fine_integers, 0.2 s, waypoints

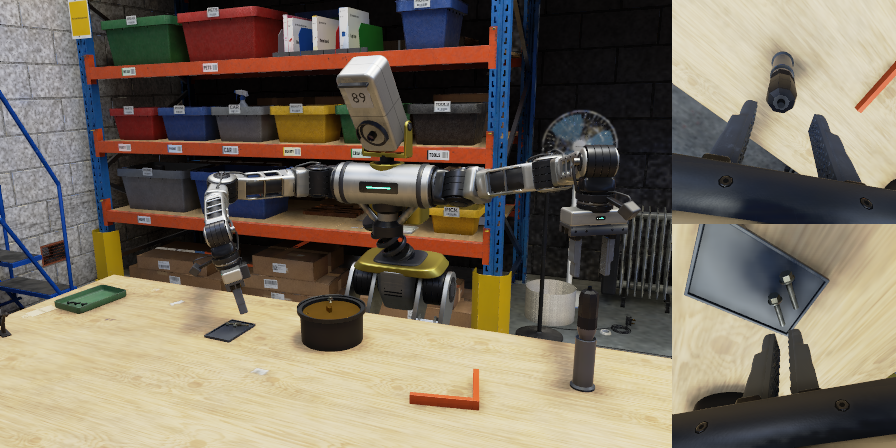R 466 -242 56, -15 17 -97, -76 -65 0, 10. L 460 573 250, 0 0 -100, 50 -86 0, 50. Base. Camera 1634 596 602, -88 -42 -23, -43 90 -3
46646,-24211,5562,-27560,12592,3246,1036,46040,57310,24955,-30317,-8206,15,4966,0,0,0

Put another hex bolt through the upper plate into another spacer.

46636,-24202,5415,-27632,12547,3068,1036,46037,57313,24951,-30318,-8207,17,4966,-3,0,0
